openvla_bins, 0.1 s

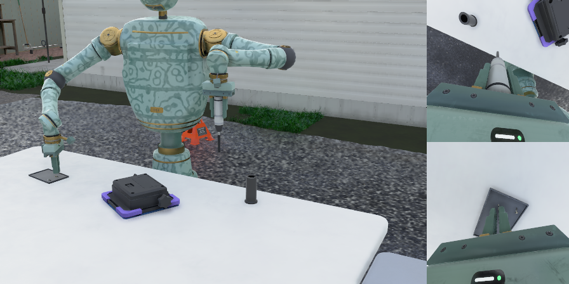R -648 115 2069, 3 96 29, -4 29 -96, 7. L 20 -103 1854, 1 96 29, -95 -8 29, 34. Base. Camera 742, -1 -96 -29

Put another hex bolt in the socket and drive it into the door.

128 128 128 128 128 128 20 128 128 128 128 128 128 0 128 128 128
